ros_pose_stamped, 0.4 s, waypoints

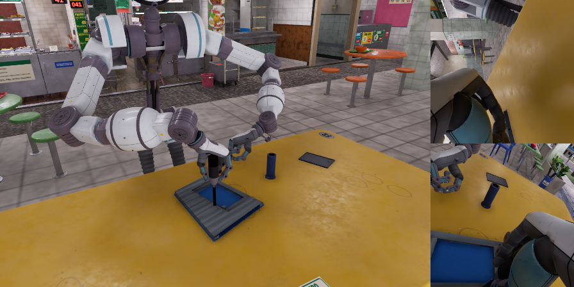R 682 16 906, -5 -3 -100, 8 100 -3, 22, tips 21 31 152, 34 69 153, 8 77 154. L 458 229 810, 59 -59 -55, 71 71 0, 0, tips 24 -50 133, 28 -66 135, 9 -55 81. Base. Camera 1529 -368 1458, -83 38 -42, 43 90 -3
right_pose: {position: {x: 0.6818, y: 0.0156, z: 0.9059}, orientation: {x: -0.041, y: -0.999, z: 0.015, w: 0.023}}
right_gripper: {position: 0.0216}
right_thumb: {thumb_x: 0.0211, thumb_y: 0.0309, thumb_z: 0.1522}
right_index: {index_x: 0.0338, index_y: 0.0690, index_z: 0.1531}
right_middle: {middle_x: 0.0077, middle_y: 0.0769, middle_z: 0.1543}
left_pose: {position: {x: 0.4575, y: 0.2294, z: 0.8097}, orientation: {x: 0.337, y: 0.813, z: -0.182, w: 0.440}}
left_gripper: {position: 0.0000}
left_thumb: {thumb_x: 0.0245, thumb_y: -0.0504, thumb_z: 0.1327}
left_index: {index_x: 0.0277, index_y: -0.0664, index_z: 0.1350}
left_middle: {middle_x: 0.0091, middle_y: -0.0548, middle_z: 0.0812}
base: {forward: 0.0000, left: 0.0000, turn_left: 0.000}

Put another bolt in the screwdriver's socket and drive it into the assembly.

right_pose: {position: {x: 0.6818, y: 0.0158, z: 0.9099}, orientation: {x: -0.054, y: -0.998, z: 0.011, w: 0.023}}
right_gripper: {position: 0.0065}
right_thumb: {thumb_x: 0.0232, thumb_y: 0.0618, thumb_z: 0.1422}
right_index: {index_x: 0.0318, index_y: 0.0620, index_z: 0.1502}
right_middle: {middle_x: 0.0073, middle_y: 0.0577, middle_z: 0.1452}
left_pose: {position: {x: 0.4573, y: 0.2294, z: 0.8091}, orientation: {x: 0.337, y: 0.813, z: -0.182, w: 0.440}}
left_thumb: {thumb_x: 0.0253, thumb_y: -0.0535, thumb_z: 0.1307}
left_index: {index_x: 0.0277, index_y: -0.0653, index_z: 0.1348}
left_middle: {middle_x: 0.0091, middle_y: -0.0548, middle_z: 0.0813}
base: {forward: 0.0001, left: 0.0001, turn_left: 0.000}
